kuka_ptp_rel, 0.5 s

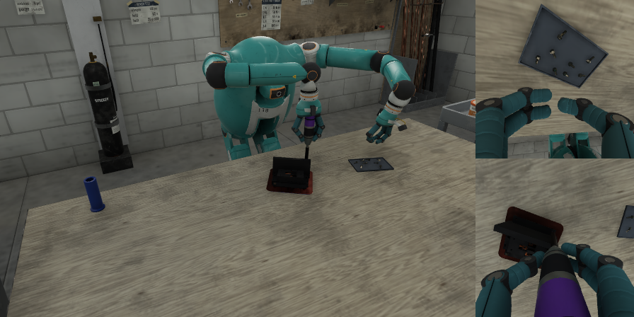R joints 113 49 -76 93 98 -87 -9, 516 -60 162, 0 5 -100, 21 98 5, 22, tips 0 -20 145, 12 17 146, -12 20 145. L joints 96 64 -74 78 -72 88 -50, 536 246 83, -24 -19 -95, 13 -98 16, 7, tips 0 12 130, 12 -12 131, -12 -12 131. Torso joints 410. Base. Camera 1411 -722 664, -81 35 -47, 41 91 -3

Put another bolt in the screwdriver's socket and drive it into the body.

R: GRIP(7.0)
L: PTP_REL {A1 2.04, A2 -5.10, A3 -5.44, A4 -4.66, A5 -8.08, A6 3.30, A7 8.82}
L: GRIP(6.5)
